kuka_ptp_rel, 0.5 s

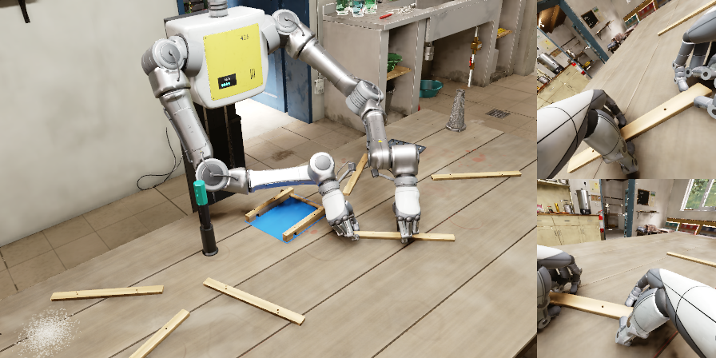R joints 31 6 -56 78 -18 -79 127, 670 14 6, 41 32 -85, 63 -77 2, 10, tips 17 32 122, 18 67 123, 7 49 68, -11 46 60. L joints 48 27 -55 68 53 -43 3, 761 102 4, 2 -2 -100, -75 66 -3, 21, tips 15 -25 122, 17 -76 123, 6 -47 80, -11 -44 71. Torso joints 752. Base. Camera 1450 -845 876, -71 50 -50, 61 79 -7

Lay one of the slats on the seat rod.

R: PTP_REL {A1 0.00, A2 0.03, A3 0.06, A4 0.16, A5 0.01, A6 -0.10, A7 -0.09}
R: GRIP(0.0)
L: PTP_REL {A1 -0.02, A2 0.02, A3 0.00, A4 0.06, A5 -0.05, A6 -0.01, A7 0.04}
L: GRIP(13.7)
L: SET_thumb({thumb_x 1.0, thumb_y -3.7, thumb_z -0.5})
L: SET_index({index_x 1.6, index_y 6.5, index_z -0.2})
